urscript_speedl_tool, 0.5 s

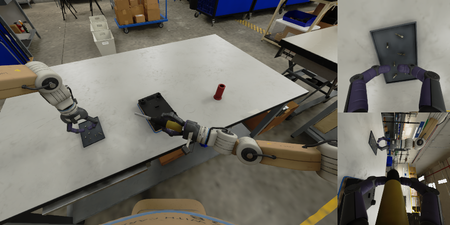R -32 418 304, -93 1 37, -1 -100 0, 23, tips 0 -22 129, 0 18 130. L -384 552 348, 0 100 0, 92 0 39, 13, tips 0 15 129, 0 -14 129. Base. Head 0 50. Camera 576, 0 77 64, 100 0 0

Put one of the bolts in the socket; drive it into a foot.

speedl(in_tool([0.000, 0.000, 0.000, 0.00, 0.00, 0.00]), a=5) # right
rq_move(237) # right
set_thumb([0.000, 0.000, 0.000]) # right
set_index([0.000, 0.000, 0.000]) # right
speedl(in_tool([-0.004, 0.002, 0.031, 0.01, 0.01, 0.06]), a=5) # left
rq_move(237) # left
set_thumb([0.000, 0.003, 0.005]) # left
set_index([0.000, -0.009, 0.008]) # left
set_base([0.000, 0.000, 0.000])
set_head([0.00, 0.00])
